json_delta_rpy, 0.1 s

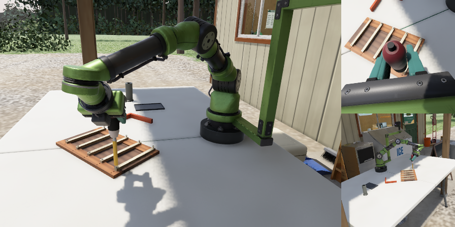R 399 177 162, -24 -75 -61, -96 28 3, 35. Camera 393 787 382, -22 -92 -33, -97 22 2

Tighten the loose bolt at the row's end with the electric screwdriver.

{"arm": {"position": {"x": 0.0, "y": 0.0, "z": -0.7}, "grip": 0.27}}
